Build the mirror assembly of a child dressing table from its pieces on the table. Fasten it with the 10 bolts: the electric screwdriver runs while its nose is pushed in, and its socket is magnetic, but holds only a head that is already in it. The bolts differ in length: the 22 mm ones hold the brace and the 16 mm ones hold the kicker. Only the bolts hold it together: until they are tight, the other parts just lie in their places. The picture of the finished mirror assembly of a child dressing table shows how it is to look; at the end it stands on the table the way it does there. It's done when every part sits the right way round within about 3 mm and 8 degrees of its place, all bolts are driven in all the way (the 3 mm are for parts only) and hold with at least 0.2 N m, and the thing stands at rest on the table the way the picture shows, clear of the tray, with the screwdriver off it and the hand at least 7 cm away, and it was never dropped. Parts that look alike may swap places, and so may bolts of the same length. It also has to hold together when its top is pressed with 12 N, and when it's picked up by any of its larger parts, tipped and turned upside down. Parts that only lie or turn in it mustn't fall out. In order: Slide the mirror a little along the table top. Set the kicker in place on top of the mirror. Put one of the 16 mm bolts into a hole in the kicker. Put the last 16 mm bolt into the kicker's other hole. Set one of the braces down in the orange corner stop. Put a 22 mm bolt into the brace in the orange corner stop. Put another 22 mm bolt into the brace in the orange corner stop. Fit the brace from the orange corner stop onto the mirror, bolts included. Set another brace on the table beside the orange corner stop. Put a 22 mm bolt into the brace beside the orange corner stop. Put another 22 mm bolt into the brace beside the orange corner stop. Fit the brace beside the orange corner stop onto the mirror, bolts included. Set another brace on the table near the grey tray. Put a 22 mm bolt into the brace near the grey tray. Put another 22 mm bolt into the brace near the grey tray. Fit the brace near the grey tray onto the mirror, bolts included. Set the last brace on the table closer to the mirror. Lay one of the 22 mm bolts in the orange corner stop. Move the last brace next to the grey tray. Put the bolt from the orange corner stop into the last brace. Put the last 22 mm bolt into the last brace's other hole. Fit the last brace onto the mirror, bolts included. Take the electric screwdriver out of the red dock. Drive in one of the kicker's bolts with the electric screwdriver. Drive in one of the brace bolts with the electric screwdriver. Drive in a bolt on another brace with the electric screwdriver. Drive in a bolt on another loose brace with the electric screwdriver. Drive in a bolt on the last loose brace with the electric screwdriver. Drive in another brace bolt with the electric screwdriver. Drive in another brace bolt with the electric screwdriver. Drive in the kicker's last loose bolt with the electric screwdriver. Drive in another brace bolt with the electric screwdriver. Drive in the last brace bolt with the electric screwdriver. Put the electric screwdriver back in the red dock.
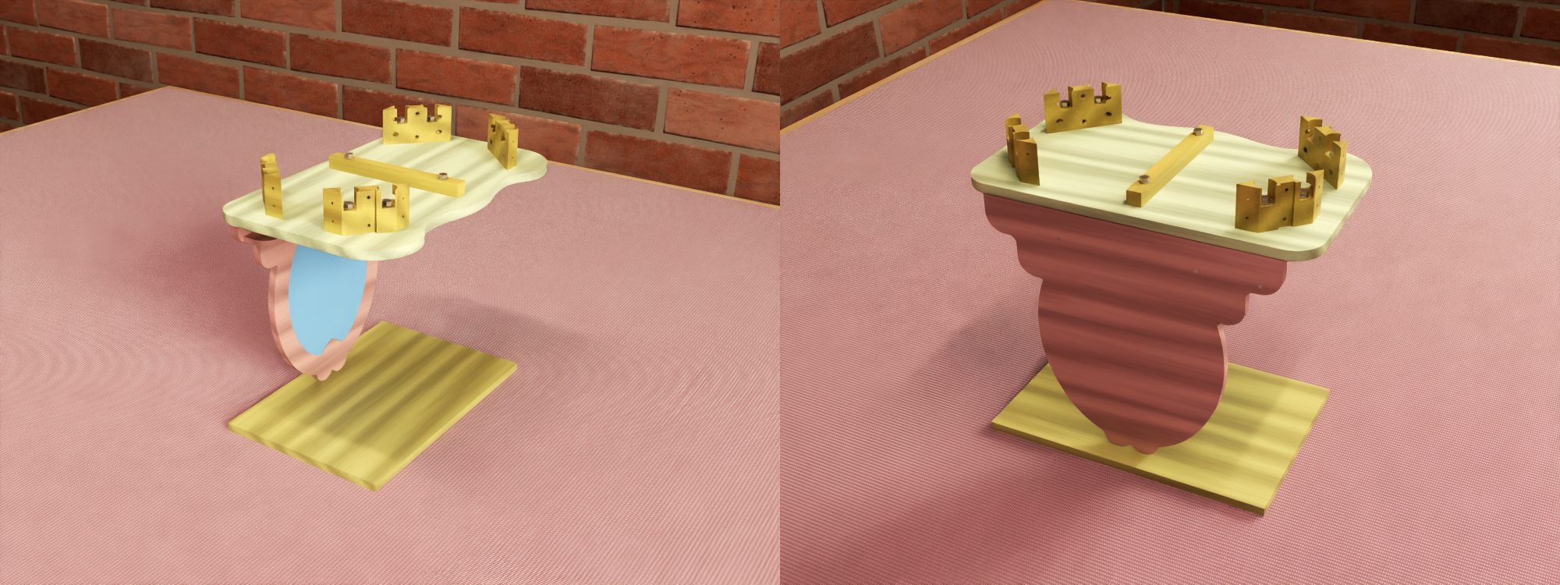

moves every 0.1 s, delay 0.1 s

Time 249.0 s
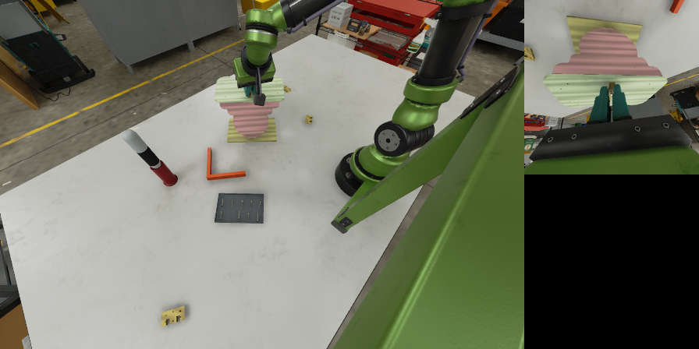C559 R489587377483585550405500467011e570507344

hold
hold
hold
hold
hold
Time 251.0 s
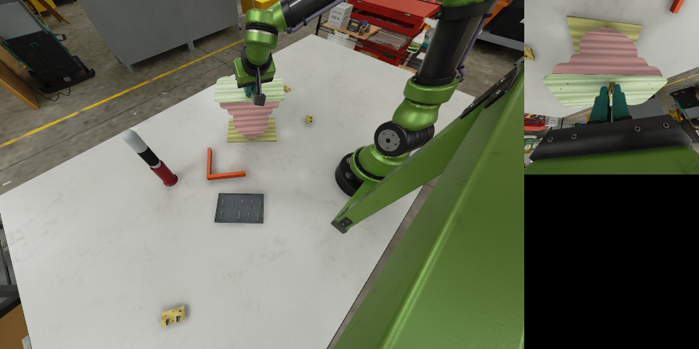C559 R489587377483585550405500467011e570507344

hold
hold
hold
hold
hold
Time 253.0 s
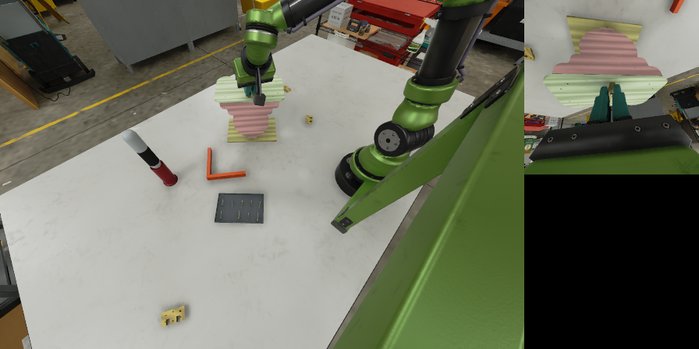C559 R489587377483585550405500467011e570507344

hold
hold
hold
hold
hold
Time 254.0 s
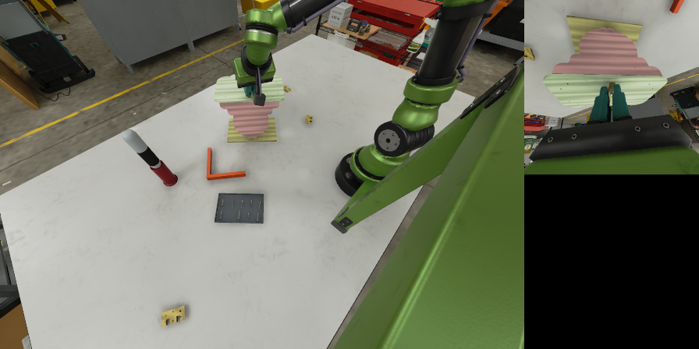C559 R489587377483585550405500467011e570507344

hold
hold
hold
hold
hold
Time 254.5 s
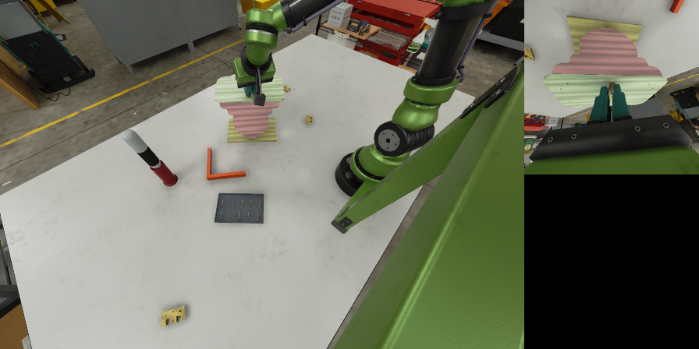C559 R489587377483585550405500467011e570507344

hold
hold
hold
hold
hold
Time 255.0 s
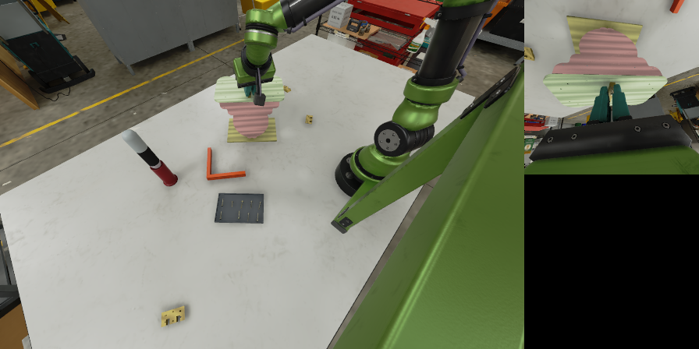C559 R489587377483585550405500467011e570507344

hold
hold
hold
hold
hold
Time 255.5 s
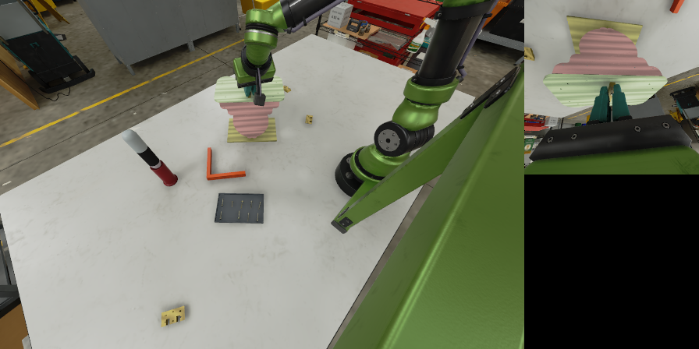C559 R489587377483585550405500467011e570507344

hold
hold
hold
hold
hold
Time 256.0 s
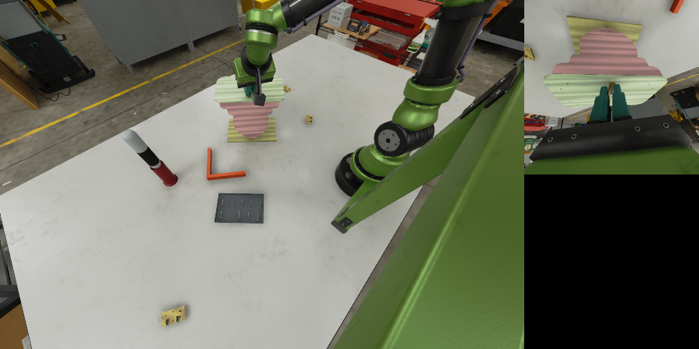C559 R489587377483585550405500467011e570507344

hold
hold
hold
hold
hold
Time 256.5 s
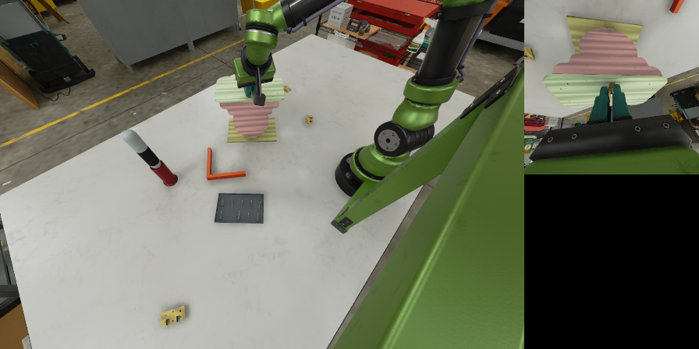C559 R489587377483585550405500467011e570507344

hold
hold
hold
hold
hold
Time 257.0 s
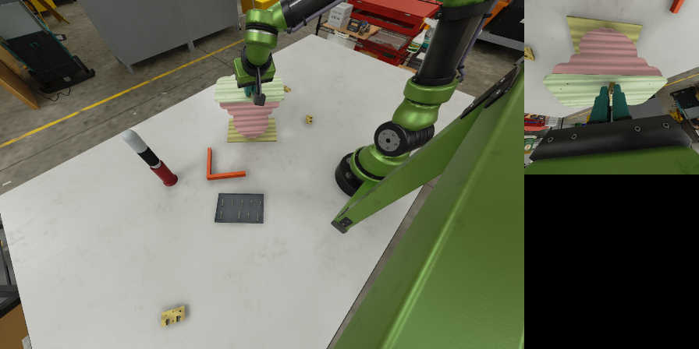C559 R489587377483585550405500467011e570507344

hold
hold
hold
hold
hold
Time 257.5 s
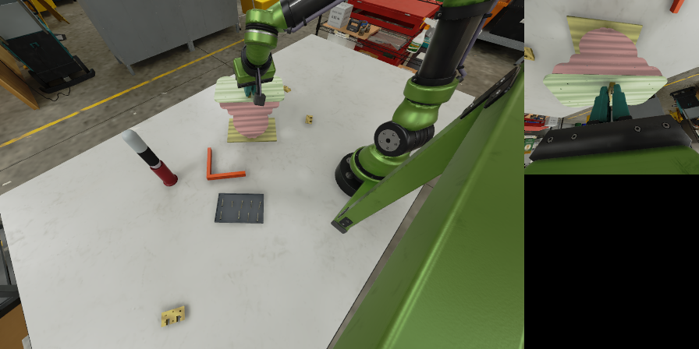C559 R489587377483585550405500467011e570507344

hold
hold
hold
hold
hold
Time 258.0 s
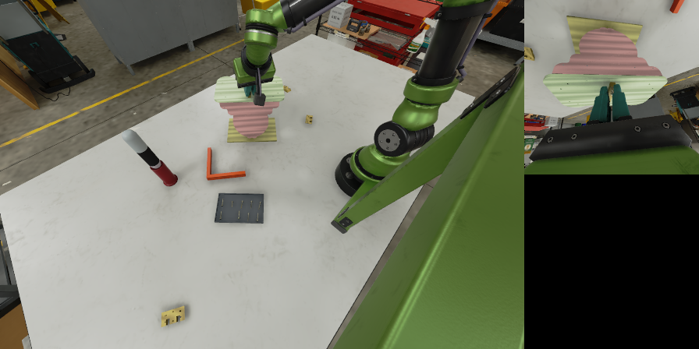C559 R489587377483585550405500467011e570507344

hold
hold
hold
hold
hold
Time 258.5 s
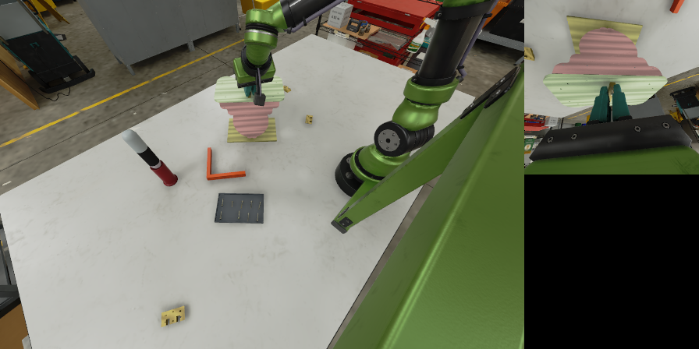C559 R489587377483585550405500467011e570507344

hold
hold
hold
hold
hold
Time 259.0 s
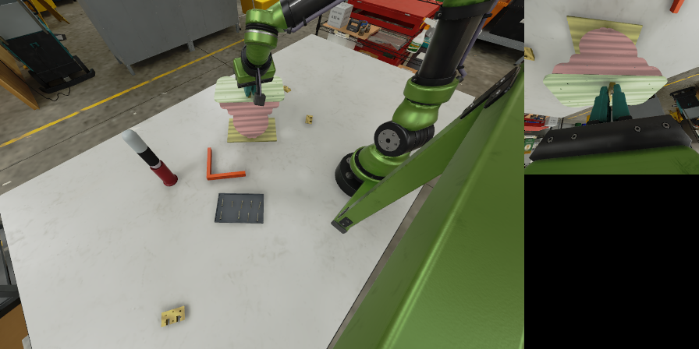C559 R489587377483585550405500467011e570507344

hold
hold
hold
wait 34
R500498499500500500505
R501493497
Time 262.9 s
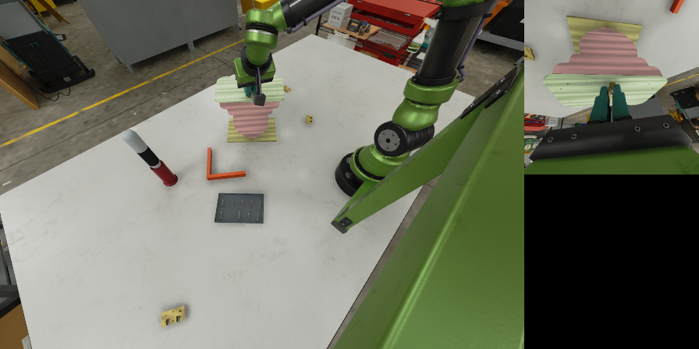C559 R489587377483585550405500467011e570507344

R501491492499500500500e504498496
R499492484496501500500
R496499473490502499505
R494508463484504497497
R493516456479505496500
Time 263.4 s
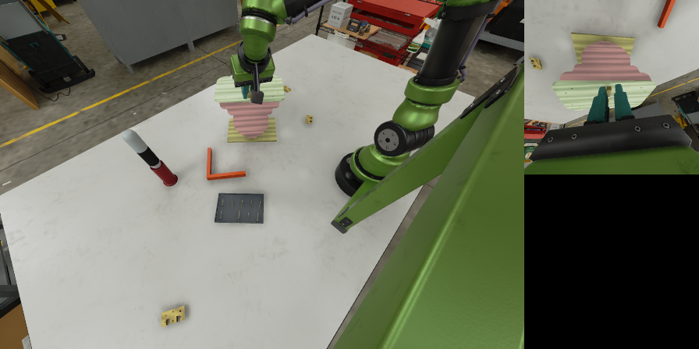C559 R488584368485590541405498470016e571506343

R491520451476505496500
R491523450475505497507e480515529
R492526451475505497500
R491527452475505496500
R490528452475506496500
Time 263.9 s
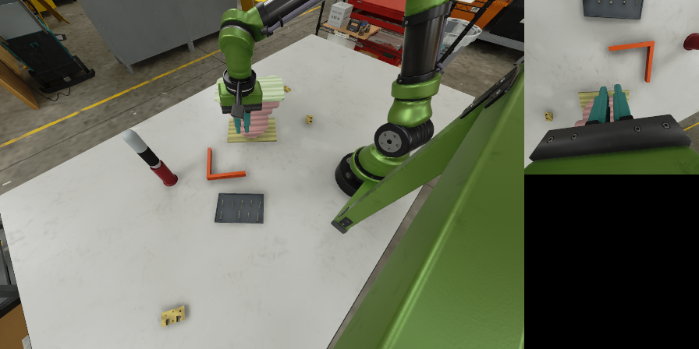C559 R484596342494600499402494481013e561513356

R490528453475506497500
R490529454475506497500e475533530
R489530455475506497500
R489530457475506497500
R490530462476505497500
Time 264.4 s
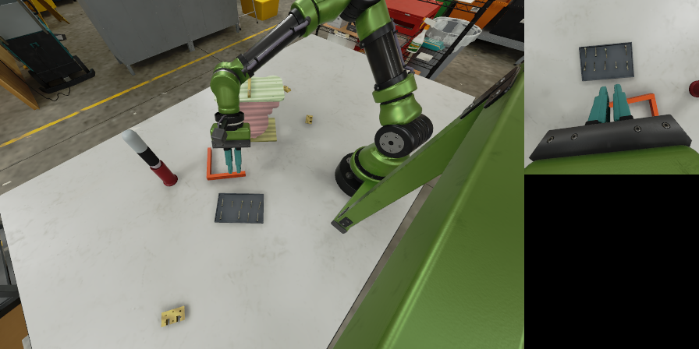C559 R478612317499589455400496494013e546529371

R491529468478505497500
R493527476483504498500
R496525485489503499500
R498521492
R499516497e496515504
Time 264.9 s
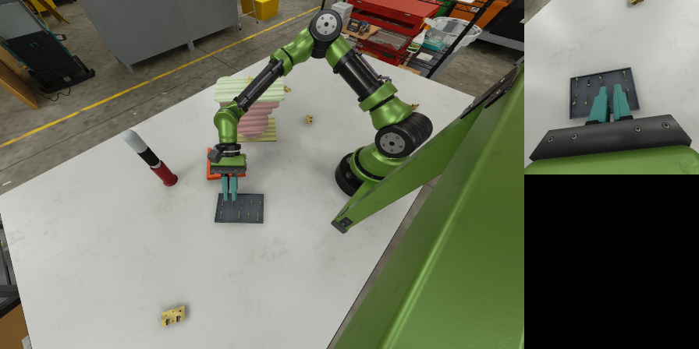C559 R475626303499571430400500501013e536551380

R500510500
R500504501499500500500
hold
hold
R500500500
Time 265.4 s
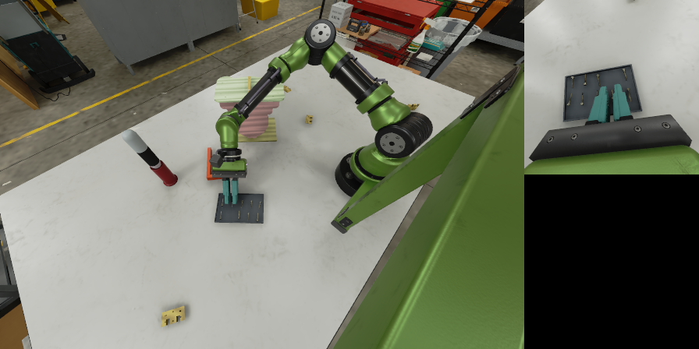C559 R475630303499571429400500501013e534556382

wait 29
R500501500
R500503500500501500500
R500504499
R500505499
R500504499
R500503500
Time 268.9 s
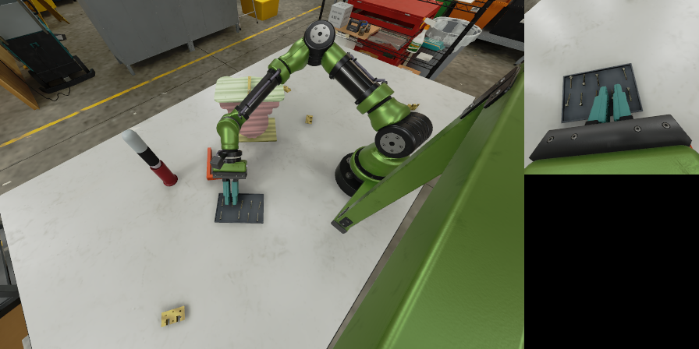C559 R475632302498571429400500502013e534557382

hold
hold
R500500500500500500497
hold
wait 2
R500500500500500500497
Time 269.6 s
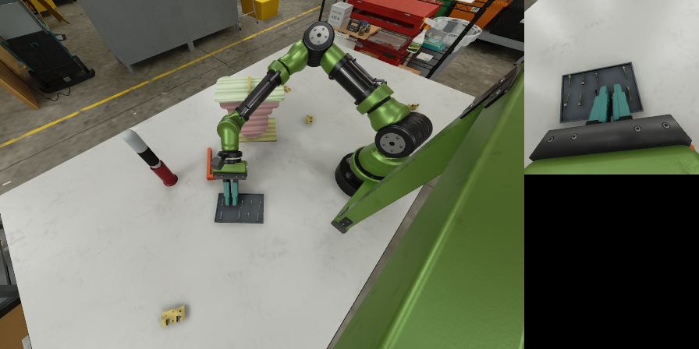C559 R475632302498571429400500502009e534557382

hold
hold
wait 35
R500496500
R500491500
R500482504502501499500
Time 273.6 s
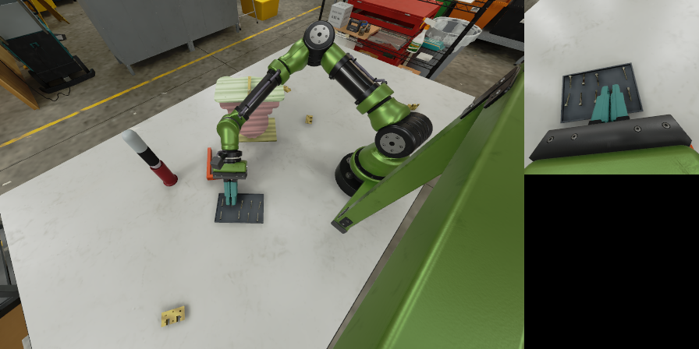C559 R475631302498571429400500502006e534557382

R501474510505504497500
R501468520510508493500
R502466530514511489500
R503466538516513487500
R504467543517514487500
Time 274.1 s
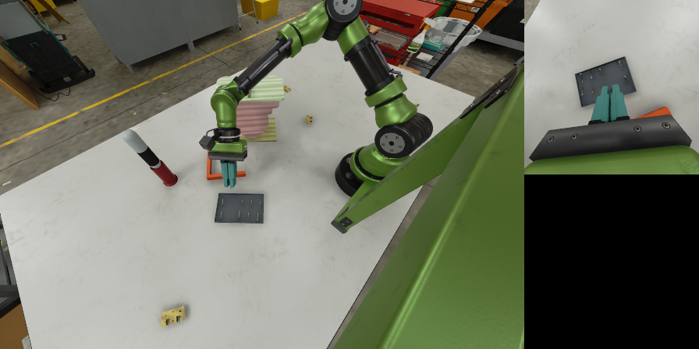C559 R475616313499582442402510516006e540540376

R504468545518515487500e515469477
R505470546518515486500
R505471547518514486500
R505470548518514487500
R505471549518514487500
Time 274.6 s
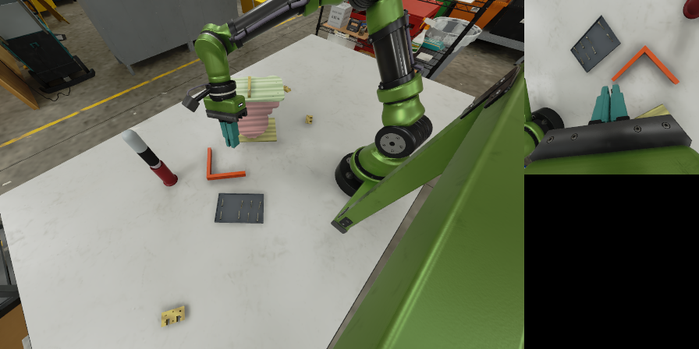C559 R478599337509595471415522548006e547523364

R505472550518514486500
R505475550518514486500
R505477550518514486500
R506479552518514486500
R508480553518514486500
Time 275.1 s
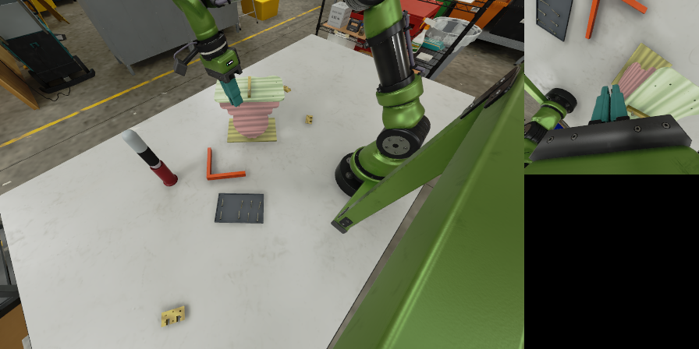C559 R481584364528596497437520575006e543522357

R509483553518514486500
R508486553517514486500
R507493549516513487500
R506502542514511489500
R504512531511508492500
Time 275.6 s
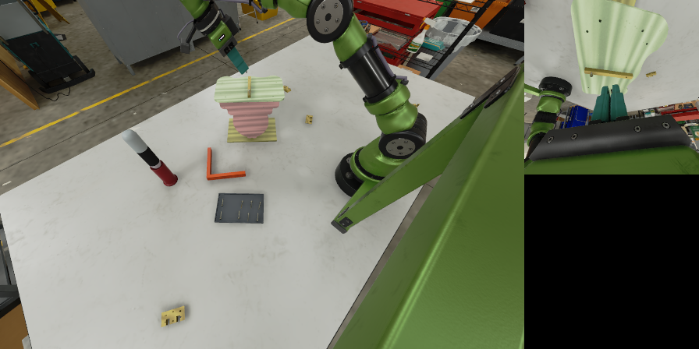C559 R485576391551585515463506593006e529533354

R502520518507504495500
R502520508504502497500
R501516502
R500510500
hold
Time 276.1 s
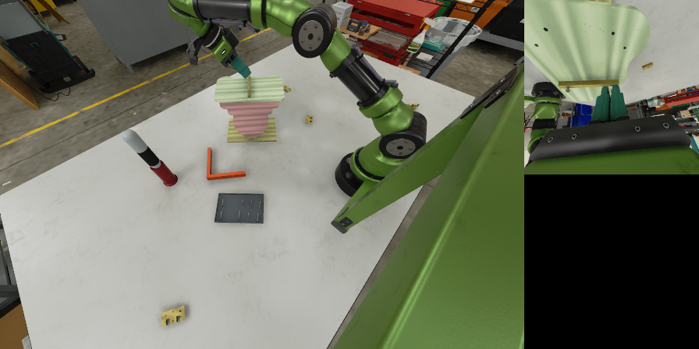C559 R486585398558579518470500595006e525540357

hold
hold
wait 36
R499502500
R499503500
R499503500
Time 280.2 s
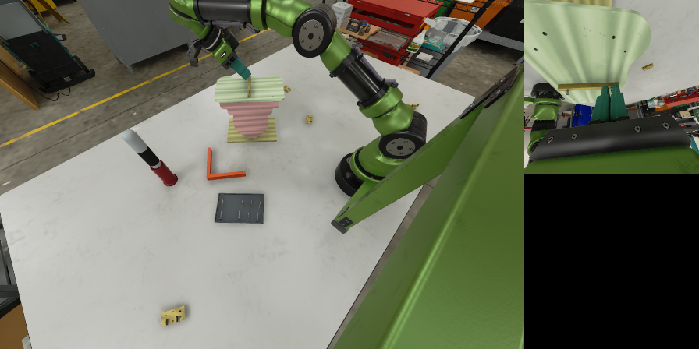C559 R486586398558579519470500595006e525541357

hold
R500502500
hold
R500501500
hold
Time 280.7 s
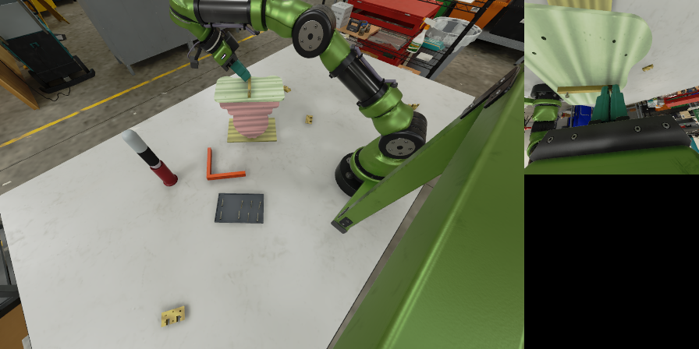C559 R486587398558579519469500595006e525541357

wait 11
R500500500500500500504
hold
hold
hold
hold
hold
hold
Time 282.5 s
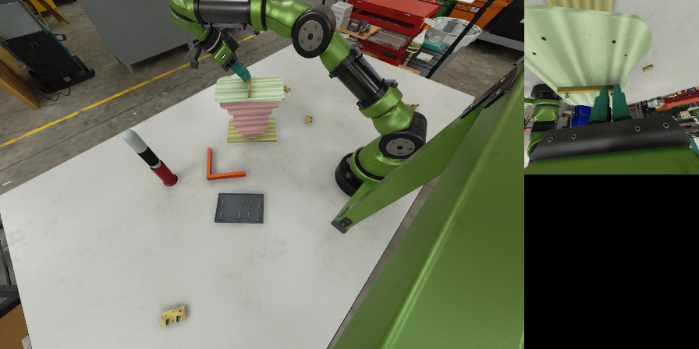C559 R486587398558579519470500595010e525541358

hold
hold
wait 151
R500500500500500500530
R499496500
R497490500
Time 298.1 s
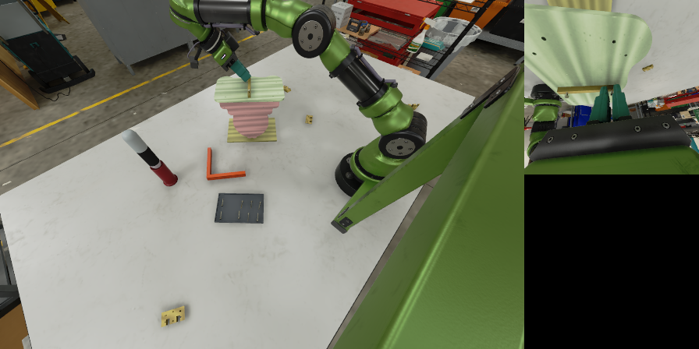C559 R486587398558579519470500595010e525541358

R494488493500498500500
R492488483500495500500
R490490472501489500500
R487494462502481500500
R485500456501475500500
